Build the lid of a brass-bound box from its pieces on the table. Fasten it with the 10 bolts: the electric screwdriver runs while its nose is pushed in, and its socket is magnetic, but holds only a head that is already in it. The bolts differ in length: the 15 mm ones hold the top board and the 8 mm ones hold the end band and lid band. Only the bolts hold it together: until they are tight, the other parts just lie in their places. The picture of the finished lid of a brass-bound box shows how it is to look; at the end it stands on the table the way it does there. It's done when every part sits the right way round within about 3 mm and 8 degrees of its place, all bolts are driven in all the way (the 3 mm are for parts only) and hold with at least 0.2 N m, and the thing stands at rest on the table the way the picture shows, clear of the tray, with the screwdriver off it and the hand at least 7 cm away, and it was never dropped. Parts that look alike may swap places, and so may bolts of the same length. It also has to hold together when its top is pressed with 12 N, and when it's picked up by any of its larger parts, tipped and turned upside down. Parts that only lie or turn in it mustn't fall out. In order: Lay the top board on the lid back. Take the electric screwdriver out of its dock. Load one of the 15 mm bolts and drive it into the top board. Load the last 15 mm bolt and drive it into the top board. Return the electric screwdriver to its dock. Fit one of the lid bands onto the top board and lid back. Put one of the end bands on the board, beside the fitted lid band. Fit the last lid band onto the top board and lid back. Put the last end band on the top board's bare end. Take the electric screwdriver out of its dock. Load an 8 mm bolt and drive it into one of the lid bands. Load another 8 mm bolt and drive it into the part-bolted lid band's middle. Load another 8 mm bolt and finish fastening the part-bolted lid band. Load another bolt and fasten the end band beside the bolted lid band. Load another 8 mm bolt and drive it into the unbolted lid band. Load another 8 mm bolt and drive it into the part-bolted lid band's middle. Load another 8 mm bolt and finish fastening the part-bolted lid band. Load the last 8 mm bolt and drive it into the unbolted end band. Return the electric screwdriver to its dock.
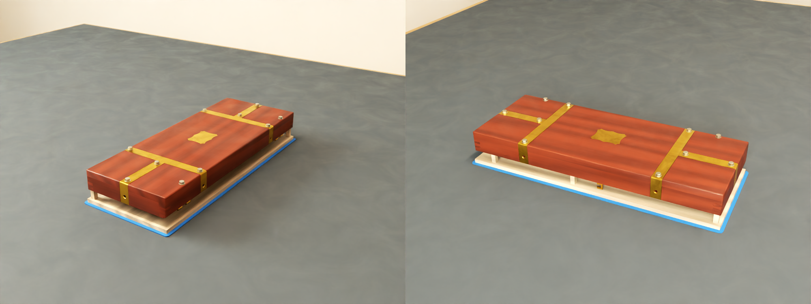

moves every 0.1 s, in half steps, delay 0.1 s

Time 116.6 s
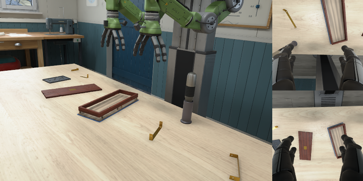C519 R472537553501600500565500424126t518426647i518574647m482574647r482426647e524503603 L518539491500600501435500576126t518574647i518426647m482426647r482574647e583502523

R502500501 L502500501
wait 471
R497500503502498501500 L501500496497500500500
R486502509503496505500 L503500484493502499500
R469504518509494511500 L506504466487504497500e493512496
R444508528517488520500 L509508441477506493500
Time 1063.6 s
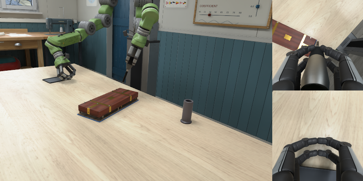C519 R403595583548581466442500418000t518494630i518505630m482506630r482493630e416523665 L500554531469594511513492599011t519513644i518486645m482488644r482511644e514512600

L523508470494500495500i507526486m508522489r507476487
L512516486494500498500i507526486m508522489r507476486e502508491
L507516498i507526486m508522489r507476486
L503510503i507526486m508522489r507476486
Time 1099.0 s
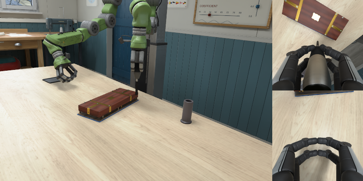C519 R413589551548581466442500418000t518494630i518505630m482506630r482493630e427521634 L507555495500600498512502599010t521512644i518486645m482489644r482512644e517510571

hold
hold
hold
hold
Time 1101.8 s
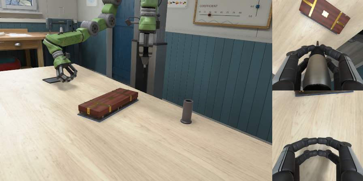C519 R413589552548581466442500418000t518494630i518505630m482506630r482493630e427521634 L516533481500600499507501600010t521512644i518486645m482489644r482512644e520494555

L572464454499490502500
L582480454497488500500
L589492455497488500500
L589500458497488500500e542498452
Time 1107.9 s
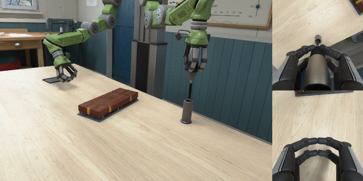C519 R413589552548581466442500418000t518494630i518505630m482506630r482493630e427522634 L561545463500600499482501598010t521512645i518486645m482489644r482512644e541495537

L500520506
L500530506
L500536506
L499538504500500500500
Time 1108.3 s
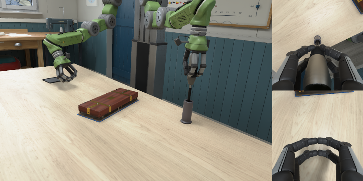C519 R413589552548581466442500418000t518494630i518505630m482506630r482493630e427522634 L561550464499600500482500598010t521512645i518486645m482489644r482512644e541498537

L500540503
L500538503
L499538504
L498534506
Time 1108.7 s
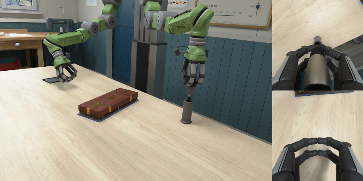C519 R413589552548581466442500418000t518494630i518505630m482506630r482493630e427522634 L561560464499600501482499598010t521512645i518486645m482489644r482512644e541502537

L499526504
L499518504
L500512506
L500510506
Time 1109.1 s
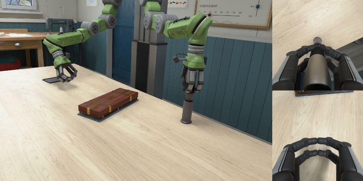C519 R413589552548581466442500418000t518494630i518505630m482506630r482493630e427522635 L561567464499600501482499598010t521512645i518486645m482489644r482512644e541506538

L502508504
L500506503
L500504503
L499500504
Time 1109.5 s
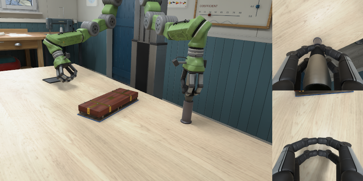C519 R413589552548581466442500418000t518494630i518505630m482506630r482493630e427522634 L561569464499600500482499598010t521512645i518486645m482489644r482512644e541507538

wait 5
Lt498484492
Rt500498502i500502502m500501501r500499501 L499498504t499488494i500521489m500517491r500482490
Rt500484511i500516510m500515510r500485510 Lt499504499i500502498m500499499r500500498
Rt500471514i500528512m500528512r500473512 Lt499520502i500482502m500479503r500520502
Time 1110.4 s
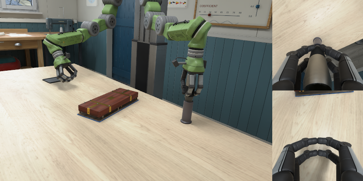C519 R413588552548581466442500418000t518494630i518505630m482506630r482493631e427522634 L561570464499600500482500598010t521513645i518486645m482490644r482512644e541507538

Rt500468512i500534512m500534512r500467512 Lt499524502i500476502m500472503r500526502
Ri500525507 Lt498523502i500473502m500469503r500528503
L500498503t498510500i500485500m500484501r500514501
Rm500505501 Li500495500m500495500r500504500
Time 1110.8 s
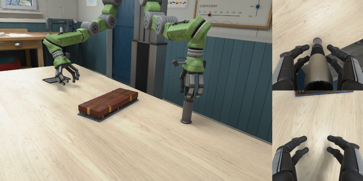C519 R413589552548581466442500418061t518461645i518538644m482538644r482462645e427522634 L561570464499600500482500598054t520536647i518466647m482466646r482534646e540507538

Rt500498499 Lt500499500i500501500m500501500
Lm500502500
Rt500499500 Lr500499500
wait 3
Lt500501500r500501500
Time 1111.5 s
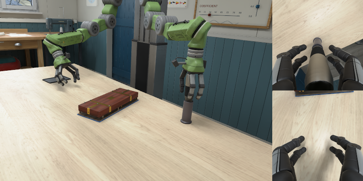C519 R413589552548581466442500418070t518457645i518543645m482543645r482458645e427522634 L561570464499600500482500598061t519538647i518462647m482461647r482538646e541507538

L500496503t500506500i500494500m500494500r500506500
L500492503t500512500i500488500m500489500r500512500
L500482503t500516500i500483500m500484500r500516500
L499474504t500514500i500485500m500485500r500515500
L492474503
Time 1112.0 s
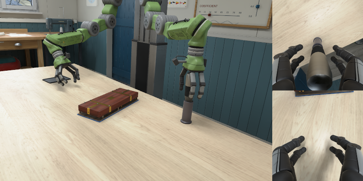C519 R413589552548581466442500418070t518457645i518543645m482543645r482458645e427522634 L561568464499600500482500598087t519552647i518449647m482449647r482551647e541507538

L480478501
L467482498
L454486495
L447490494
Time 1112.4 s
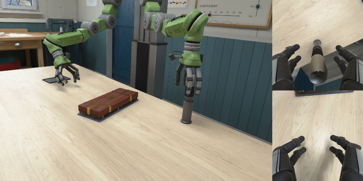C519 R413588552548581466442500418070t518457645i518543645m482543645r482458645e427522634 L556564463499600500482500598099t519558647i518442647m482442647r482558647e539505538

L447490494e475502492
L456492496
L467494498
L482494500
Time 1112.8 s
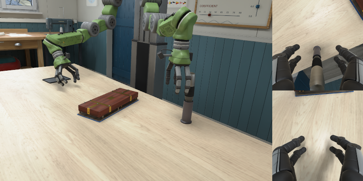C519 R413588552548581466442500418070t518457645i518543645m482543645r482458645e427522635 L545562461499600500482500598099t519558647i518442647m482442647r482558647e534505537

hold
hold
hold
hold
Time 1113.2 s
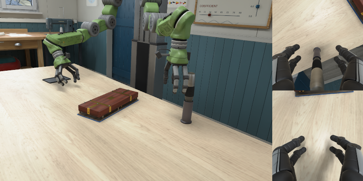C519 R413588552548581466442500418070t518457645i518543645m482543645r482458645e427522635 L544562461499600500482499598099t519558647i518442647m482442647r482558647e532505537

hold
hold
hold
hold
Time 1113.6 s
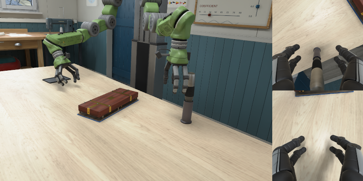C519 R413589552548581466442500418070t518457645i518543645m482543645r482458645e427522635 L544562461499600500482499598099t519558647i518442647m482442647r482558647e532505537

done
